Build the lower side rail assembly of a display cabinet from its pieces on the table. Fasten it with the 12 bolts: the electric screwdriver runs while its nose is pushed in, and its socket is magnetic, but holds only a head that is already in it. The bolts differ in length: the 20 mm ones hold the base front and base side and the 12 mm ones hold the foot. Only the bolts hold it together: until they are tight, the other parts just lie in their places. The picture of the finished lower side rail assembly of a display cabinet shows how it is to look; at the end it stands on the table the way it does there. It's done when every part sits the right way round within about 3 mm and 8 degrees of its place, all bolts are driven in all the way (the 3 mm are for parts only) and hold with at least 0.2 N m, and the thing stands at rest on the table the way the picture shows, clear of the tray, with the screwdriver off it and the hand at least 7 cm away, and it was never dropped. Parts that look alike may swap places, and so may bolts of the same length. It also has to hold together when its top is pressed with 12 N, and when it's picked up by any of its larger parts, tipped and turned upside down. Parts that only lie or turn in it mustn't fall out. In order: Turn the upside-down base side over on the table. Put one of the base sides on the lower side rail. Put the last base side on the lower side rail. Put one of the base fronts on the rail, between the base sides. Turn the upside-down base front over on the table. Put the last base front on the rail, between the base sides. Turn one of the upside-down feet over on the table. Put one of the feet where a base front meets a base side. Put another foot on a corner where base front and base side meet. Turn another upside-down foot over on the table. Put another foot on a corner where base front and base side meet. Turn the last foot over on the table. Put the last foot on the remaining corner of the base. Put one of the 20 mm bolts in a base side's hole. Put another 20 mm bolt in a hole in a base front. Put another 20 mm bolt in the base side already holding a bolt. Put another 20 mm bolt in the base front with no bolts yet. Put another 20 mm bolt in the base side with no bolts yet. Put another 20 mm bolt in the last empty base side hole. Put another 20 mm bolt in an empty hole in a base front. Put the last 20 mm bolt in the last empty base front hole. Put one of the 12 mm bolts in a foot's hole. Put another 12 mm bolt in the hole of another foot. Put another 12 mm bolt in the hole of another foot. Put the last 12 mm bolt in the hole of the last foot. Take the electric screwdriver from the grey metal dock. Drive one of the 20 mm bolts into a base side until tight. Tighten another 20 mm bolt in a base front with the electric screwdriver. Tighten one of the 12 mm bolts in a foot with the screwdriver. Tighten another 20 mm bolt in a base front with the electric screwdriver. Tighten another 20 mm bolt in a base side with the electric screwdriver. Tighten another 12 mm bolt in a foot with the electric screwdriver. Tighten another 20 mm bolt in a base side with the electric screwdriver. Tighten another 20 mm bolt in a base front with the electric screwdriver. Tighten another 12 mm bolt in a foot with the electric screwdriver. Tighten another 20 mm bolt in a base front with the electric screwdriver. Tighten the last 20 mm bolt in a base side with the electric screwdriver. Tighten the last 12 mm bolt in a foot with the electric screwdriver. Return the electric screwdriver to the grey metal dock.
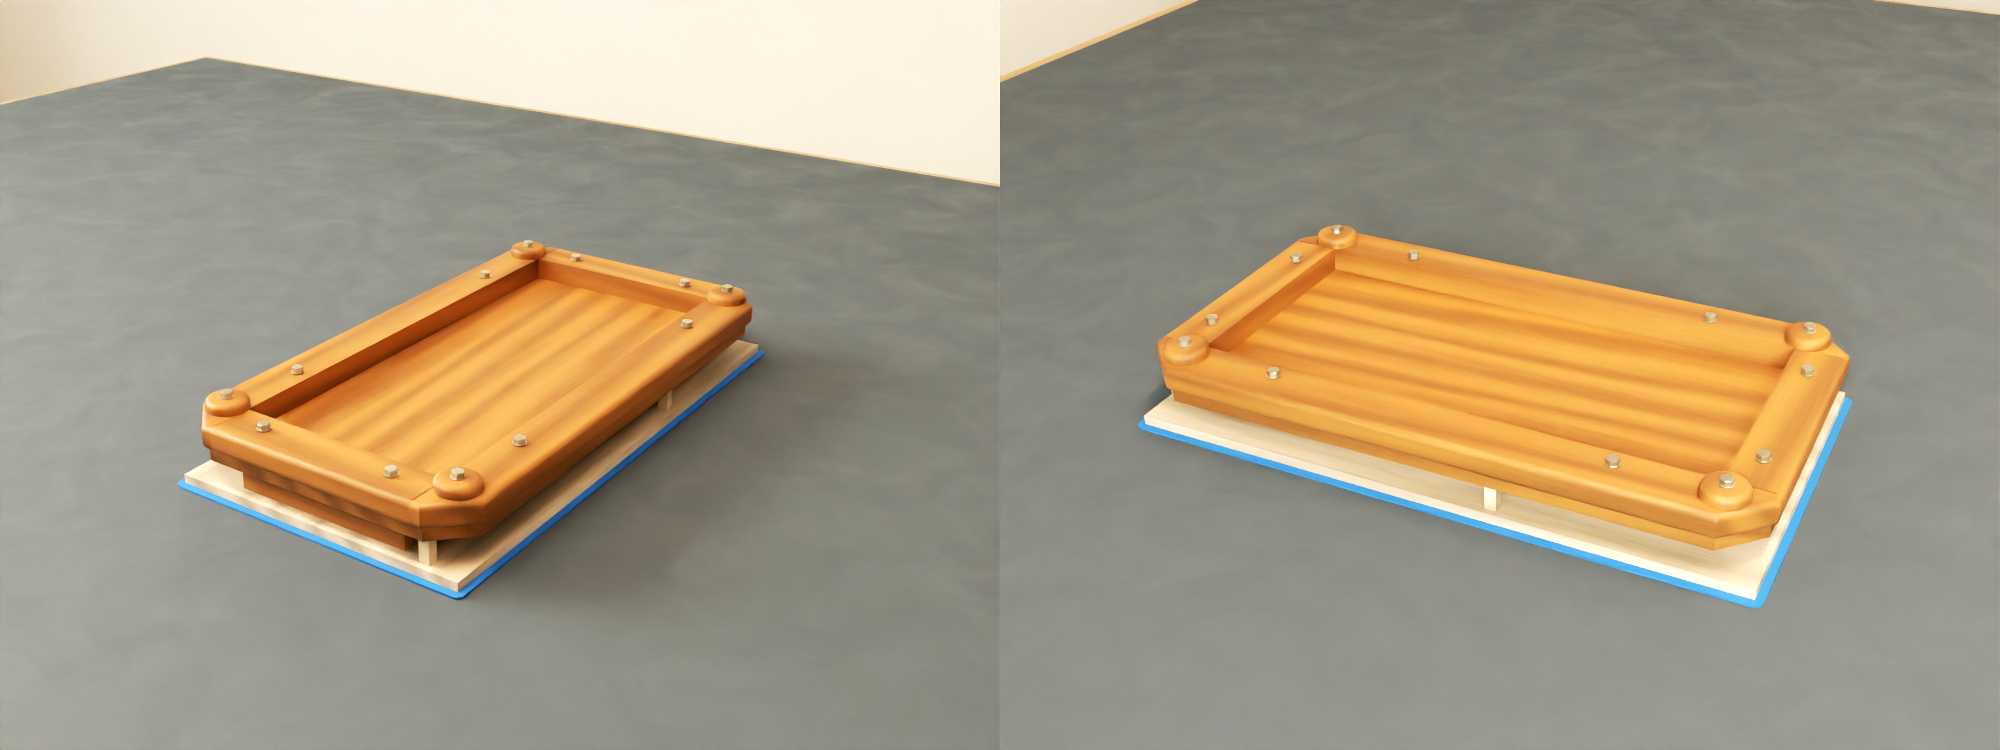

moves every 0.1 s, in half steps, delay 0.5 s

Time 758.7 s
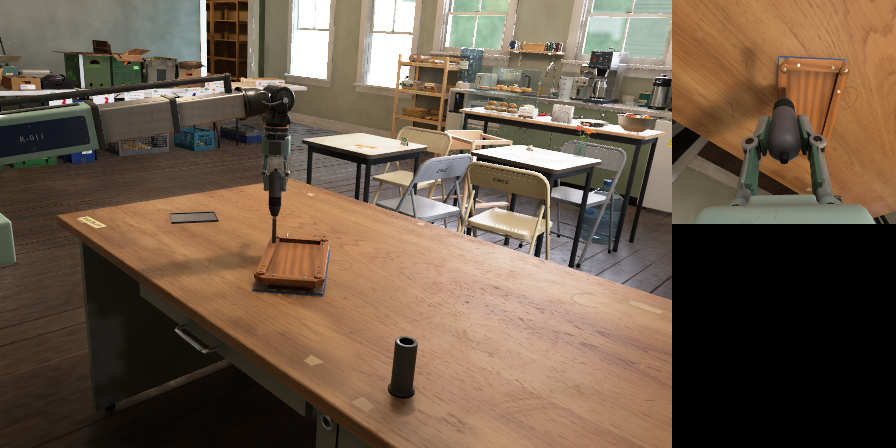C518 R468595616500600500600500507034e446541603

hold
hold
hold
hold
